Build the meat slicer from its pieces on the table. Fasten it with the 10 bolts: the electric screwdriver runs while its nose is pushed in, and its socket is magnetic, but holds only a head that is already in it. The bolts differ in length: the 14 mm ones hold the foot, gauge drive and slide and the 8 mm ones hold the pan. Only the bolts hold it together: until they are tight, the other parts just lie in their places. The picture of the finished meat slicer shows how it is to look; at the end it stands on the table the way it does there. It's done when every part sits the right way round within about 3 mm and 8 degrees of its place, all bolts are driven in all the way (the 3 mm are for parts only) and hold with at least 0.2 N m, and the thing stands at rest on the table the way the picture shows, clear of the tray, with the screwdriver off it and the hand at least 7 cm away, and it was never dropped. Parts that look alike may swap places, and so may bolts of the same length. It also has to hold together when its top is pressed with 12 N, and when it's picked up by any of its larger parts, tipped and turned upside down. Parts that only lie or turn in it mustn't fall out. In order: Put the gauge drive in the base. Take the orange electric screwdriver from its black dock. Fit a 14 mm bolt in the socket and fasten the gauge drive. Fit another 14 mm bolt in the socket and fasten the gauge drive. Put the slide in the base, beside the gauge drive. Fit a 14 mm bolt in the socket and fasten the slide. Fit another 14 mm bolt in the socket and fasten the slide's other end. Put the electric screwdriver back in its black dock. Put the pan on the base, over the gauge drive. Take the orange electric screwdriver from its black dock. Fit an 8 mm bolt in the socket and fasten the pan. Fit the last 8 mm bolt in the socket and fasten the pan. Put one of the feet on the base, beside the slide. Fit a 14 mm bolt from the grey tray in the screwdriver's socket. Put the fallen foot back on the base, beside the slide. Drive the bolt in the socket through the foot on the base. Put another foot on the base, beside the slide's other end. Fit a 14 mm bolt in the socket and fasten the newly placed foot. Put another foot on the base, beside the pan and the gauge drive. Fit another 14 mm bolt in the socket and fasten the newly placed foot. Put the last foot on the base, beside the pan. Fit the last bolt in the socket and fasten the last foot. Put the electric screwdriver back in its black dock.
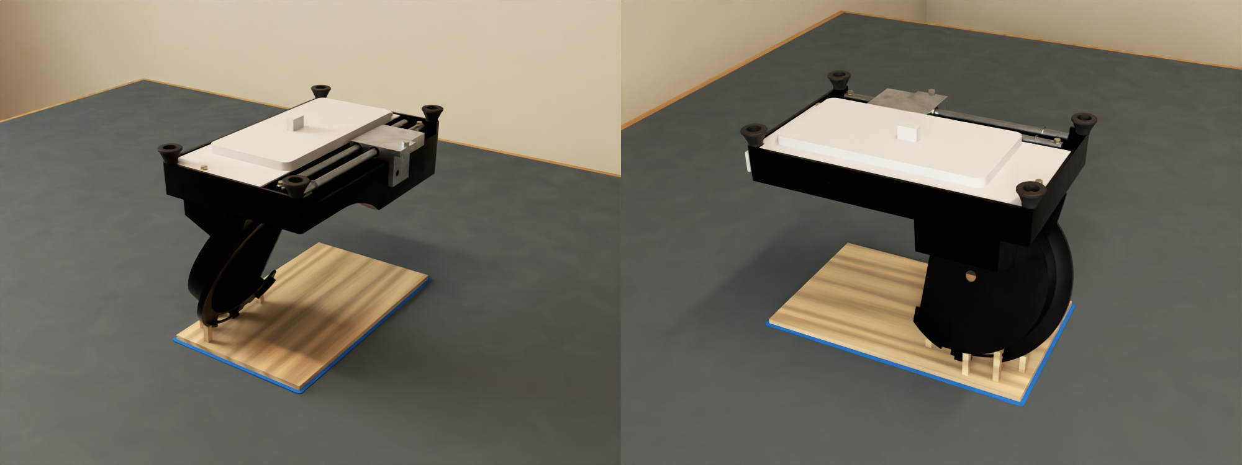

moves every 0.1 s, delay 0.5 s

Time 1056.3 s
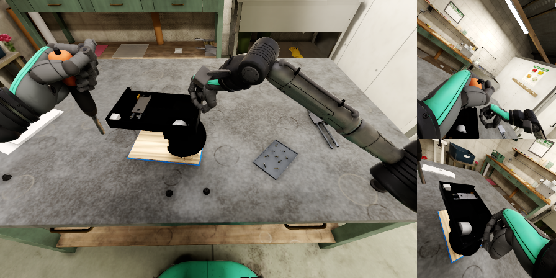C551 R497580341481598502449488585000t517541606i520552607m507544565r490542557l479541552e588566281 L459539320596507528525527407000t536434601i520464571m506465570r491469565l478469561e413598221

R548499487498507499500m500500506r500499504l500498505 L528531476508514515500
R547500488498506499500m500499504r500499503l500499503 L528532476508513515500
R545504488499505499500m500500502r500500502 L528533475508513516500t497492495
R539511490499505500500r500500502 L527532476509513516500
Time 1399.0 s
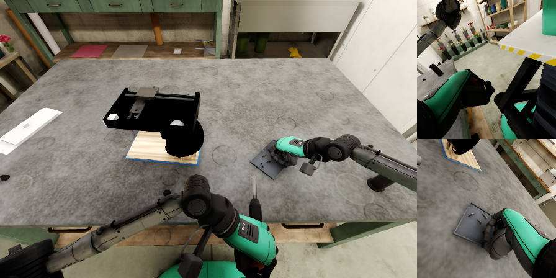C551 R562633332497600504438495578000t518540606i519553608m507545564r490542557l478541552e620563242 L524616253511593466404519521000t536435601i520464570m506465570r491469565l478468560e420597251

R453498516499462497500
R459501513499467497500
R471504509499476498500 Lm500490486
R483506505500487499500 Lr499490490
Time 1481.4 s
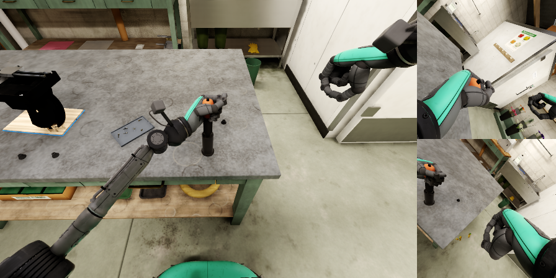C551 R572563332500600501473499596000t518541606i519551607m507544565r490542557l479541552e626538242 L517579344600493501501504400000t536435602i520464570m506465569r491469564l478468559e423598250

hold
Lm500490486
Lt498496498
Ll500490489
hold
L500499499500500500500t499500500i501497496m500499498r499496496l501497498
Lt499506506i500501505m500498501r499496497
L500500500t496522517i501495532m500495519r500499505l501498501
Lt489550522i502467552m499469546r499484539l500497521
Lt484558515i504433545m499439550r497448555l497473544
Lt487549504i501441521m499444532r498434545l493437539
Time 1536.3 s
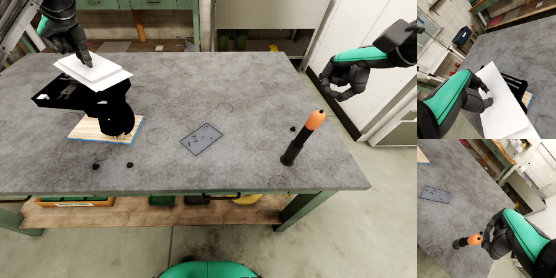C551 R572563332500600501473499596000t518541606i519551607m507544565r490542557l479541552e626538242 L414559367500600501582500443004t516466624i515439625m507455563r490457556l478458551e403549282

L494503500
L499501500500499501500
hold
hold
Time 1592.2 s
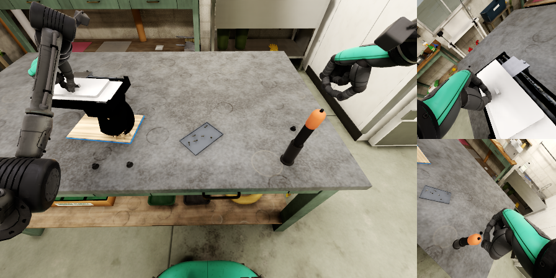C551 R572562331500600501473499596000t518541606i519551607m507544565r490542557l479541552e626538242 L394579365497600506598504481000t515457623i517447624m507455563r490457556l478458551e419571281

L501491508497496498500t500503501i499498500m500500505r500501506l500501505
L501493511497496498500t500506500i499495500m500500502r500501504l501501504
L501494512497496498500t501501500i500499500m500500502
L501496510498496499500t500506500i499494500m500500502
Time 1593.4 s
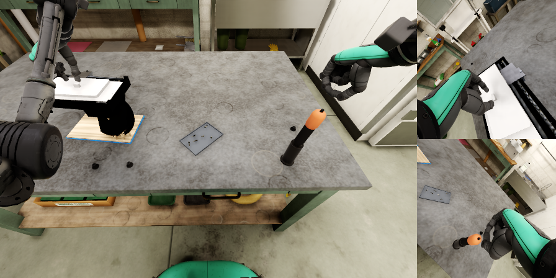C551 R572562331500600501473499596000t518541606i519551607m507544565r490542557l479541552e626538242 L395573371501600500599499490014t515474625i515433626m506456574r490460566l479461560e424558290

hold
hold
hold
hold
L500499500
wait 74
L500501500
L500505500
L501509501
L501510501500499501500
L500509501
L500507500
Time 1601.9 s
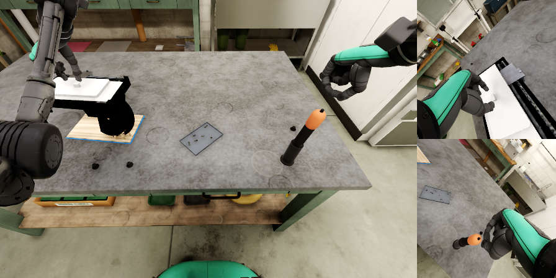C551 R572562331500600501473499596000t518541606i519551607m507544565r490542557l479541552e626538242 L395573372501600500599499490017t515475625i515431626m506456574r490460566l479461560e424558290

L500505499
hold
hold
Lt501497500i500502500
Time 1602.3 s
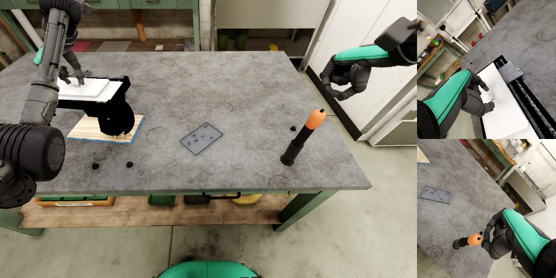C551 R572563331500600501473499596000t518541606i519551607m507544565r490542557l479541552e626538242 L395577372500600500600500491017t515475625i515431626m506456574r490460566l479461560e424559289

Lt500494500i500506500
Lt500494500
Lt500495500i500506500
Lt500495500i500506500
Lt500495500i500506500
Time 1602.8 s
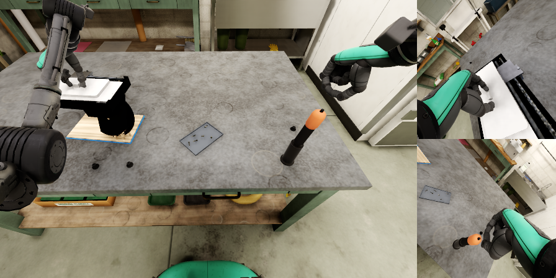C551 R572562331500600501473499596000t518541606i519551607m507544565r490542557l479541552e626538242 L395579372500600500600500491016t515475625i515432626m506456574r490460566l479461560e424560289

Lt500498499i500504499
Lt501492497i502509496m500500499r500500499l500500499
Lt502485495i503515494m500500497r500500497l500500497
Lt502482494i503517494
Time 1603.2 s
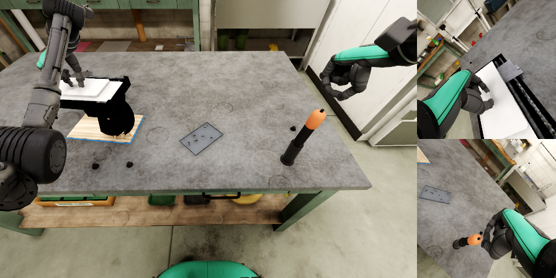C551 R572562331500600501473499596000t518541606i519551607m507544565r490542557l479541552e626538242 L395579372500600500600500491007t515469625i515438626m506456574r490460566l479461560e424560289

Lm500500497r500500497l501500497
Lm500500497r500500497l501500497
Lm500500497
Lm500500497r500500497l500500498
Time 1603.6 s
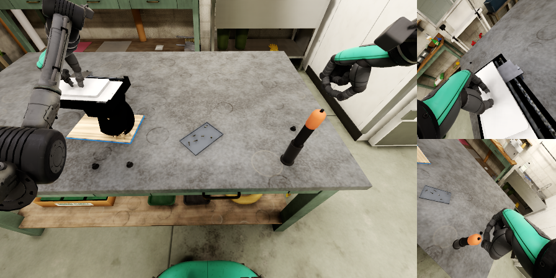C551 R572563331500600501473499596000t518541606i519551607m507544565r490542557l479541552e626538242 L395579372500600500600500491005t515468624i516440625m506456573r490460565l479461559e424560289

Lm500500497l500500498
Lm500500497r500499497
Lm500500497l500499498
Lm500500497
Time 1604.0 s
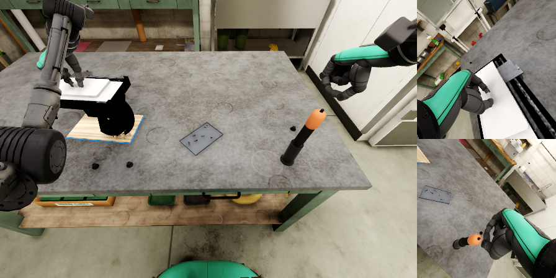C551 R572562331500600501473499596000t518541606i519551607m507544565r490542557l479541552e626538242 L395579372500600500600500491004t515467624i516440625m506456569r490460561l480461555e424560289

Lm500499498r500499499
Lm500499498l500499499
Lr499499499
Lr499499499
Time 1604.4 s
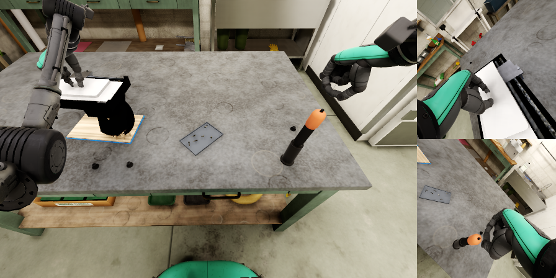C551 R572562331500600501473499596000t518541606i519551607m507544565r490542557l479541552e626538242 L395579372500600500600500491004t515467624i516440625m507456566r490460558l479461553e424560289

Lr500499499l499499500
Lr500499499
hold
hold
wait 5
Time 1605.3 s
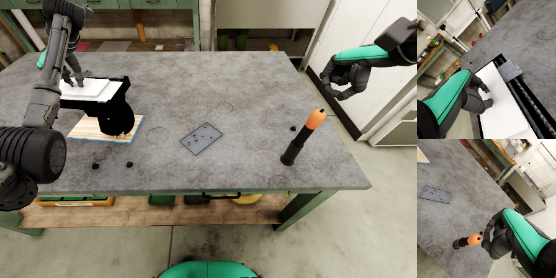C551 R572562331500600501473499596000t518541606i519551607m507544565r490542557l479541552e626538242 L395579372500600500600500491005t516467624i516440626m507455562r490457556l478458551e424560289

hold
hold
hold
hold
hold
Lt502483494
hold
hold
hold
hold
hold
hold
hold
hold
hold
hold
hold
hold
hold
hold
Lt503483495
hold
hold
hold
Lt502483494
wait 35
L499499500
hold
L499499500500501500500
L499499499
L499500498
hold
hold
L500499498
hold
L500500499500500501500
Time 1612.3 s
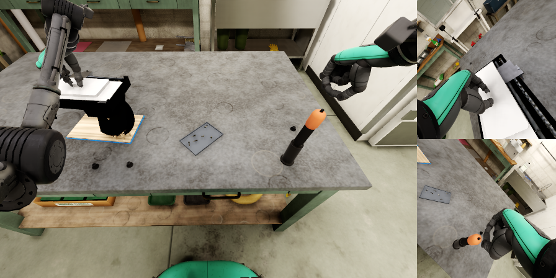C551 R572562331500600501473499596000t518541606i519551607m507544565r490542557l479541552e626538242 L395578372500600500599500490005t516467624i516440626m507455562r490457556l478458551e424561289

L500501499
hold
L500501500
hold
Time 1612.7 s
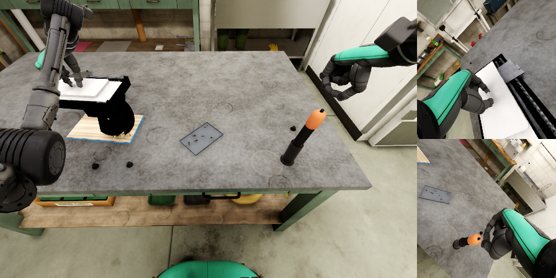C551 R572563331500600501473499596000t518541606i519551607m507544565r490542557l479541552e626538242 L395579371500600500599500490005t516467624i516440626m507455562r490457556l478458551e424561288

hold
L500501500
hold
hold
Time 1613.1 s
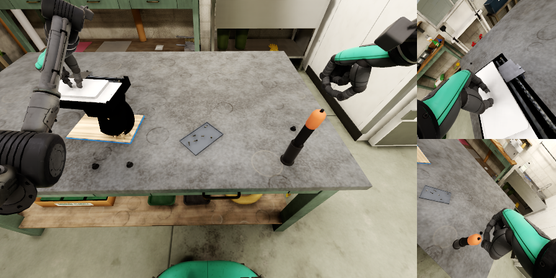C551 R572563331500600501473499596000t518541606i519551607m507544565r490542557l479541552e626538242 L395579371499600500599501490005t516467624i516440626m507455562r490457556l478458551e423562288

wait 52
Lt502484495
hold
hold
hold
hold
hold
hold
hold
hold
hold
hold
hold
hold
hold
hold
hold
hold
hold
hold
hold
hold
hold
hold
hold
hold
hold
hold
hold
hold
hold
hold
hold
hold
hold
hold
hold
L500500500500501500500
hold
L500500499499501500500t502484495i503516494
hold
Rt500503498 Lt500485495
hold
Li501515494
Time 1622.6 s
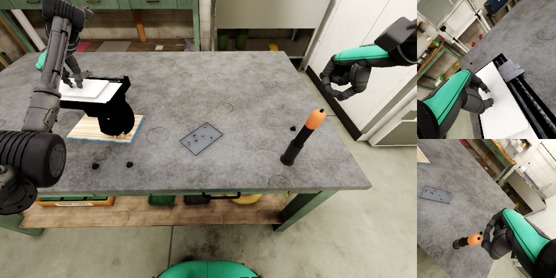C551 R572562331500600501473499596000t518541606i519551607m507544565r490542557l479541552e626538242 L395579371499600500599501489003t516466624i516442625m507455562r490457556l478458551e424562288

hold
L500500500t501485495i502515494
hold
hold
hold
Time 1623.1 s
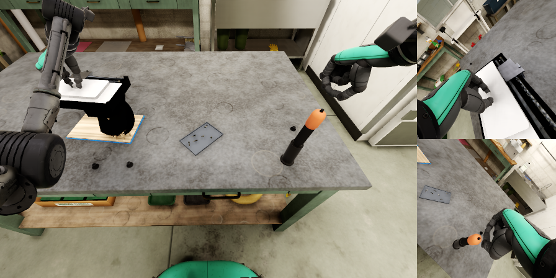C551 R572562331500600501473499596000t518541606i519551607m507544565r490542557l479541552e626538242 L395579371499600499599501488001t516465624i517443625m507455562r490457555l478458551e423562288

hold
hold
hold
hold
hold
hold
hold
hold
hold
hold
hold
Lt502485494
hold
hold
Lt502485495
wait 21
Lt503485494
hold
Lt503485495
Lt502485495
hold
hold
hold
hold
hold
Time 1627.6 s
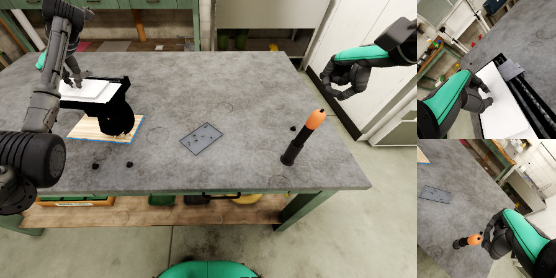C551 R572562331500600501473499596000t517542605i519550606m507544565r490542557l479541552e626538242 L395579371499600499599501488000t516464624i517443625m507455562r490457555l478458551e423562288

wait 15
Lt501488496i501512496
Lt500495499i500505499
Lt500501500i500499500
hold
Lt500502500i500498500
Lt500502500i500498500
Lt500505500i500495500m500500501r500500501l500500501
Lt500506500i499494500m500501505r500501505l500501504
Li499494500m500502507l500501504
Lm500502508r500501505l500501504
L500499500m500500506r500501505l501501504
L500496500m500500504r500501505
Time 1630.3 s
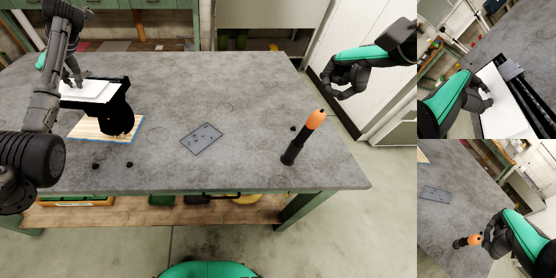C551 R572562331500600501473499596000t517542605i519550606m507544565r490542557l479541552e626538242 L395579371499600499599501488004t515467624i516441625m507455562r490457555l478458551e423562288

L500493500l501501503
L500484500m500500502
L501476500
L501476500
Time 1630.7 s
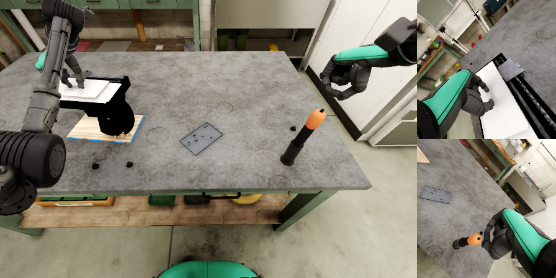C551 R572562331500600501473499596000t517542605i519550606m507544565r490542557l479541552e626538242 L395579371499600499599501488012t515473624i515434625m507457571r490459561l478460556e423562288

L500482500
L499490500
hold
hold
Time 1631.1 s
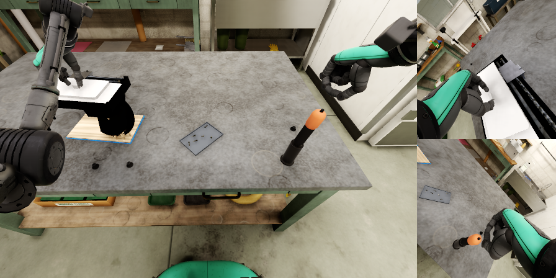C551 R572562331500600501473499596000t517542605i519550606m507544565r490542557l479541552e626538242 L395576371499600499599501488013t515473624i515433625m507457573r490459566l479461559e423560289

hold
hold
hold
hold
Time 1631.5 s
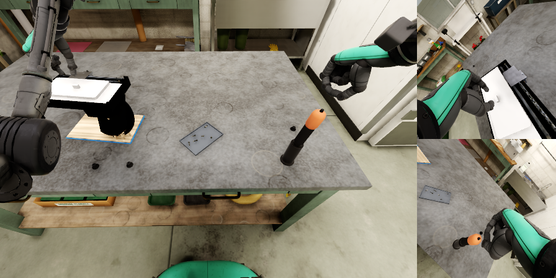C551 R572562331500600501473499596000t517542605i519550606m507544565r490542557l479541552e626538242 L395568371499600499599501488013t515473624i515433625m507457574r490459566l479461560e424556291

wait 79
B500498500
B499492500
B497483500
B496474500
B495467500
B494461500
B493455501
B492451501
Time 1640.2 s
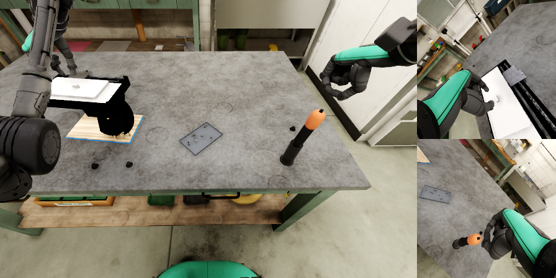C551 R572562331500600501473500596000t517542605i519550606m507544565r490542557l479541552e627538242 L395568371499600499599501488013t515473624i515433625m507457574r490459566l479461560e425556290

B492448500
L502498499 B492446500
B492445500
B492446500
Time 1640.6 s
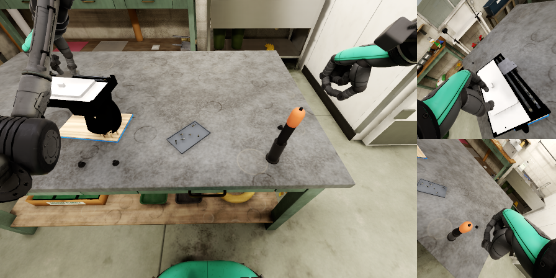C551 R572562331500600501473499596000t517542605i519550606m507544565r490542557l479541552e626538242 L395568371499600499599501488013t515473624i515433625m507457574r490459566l479461560e424556290

B492449501
B492453501
B493458500
B495464500
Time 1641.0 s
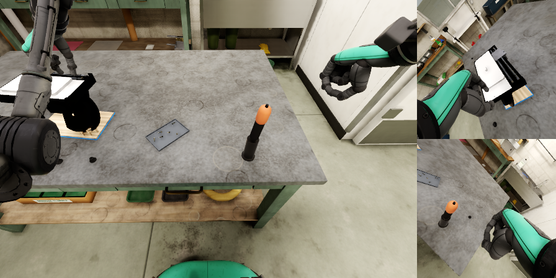C551 R572562331500600501473499596000t517542605i519550606m507544565r490542557l479541552e626538242 L395568371499600499599501488013t515473624i515433625m507457574r490459566l479461560e424556291

B496471500
B497479500
B498487500
hold
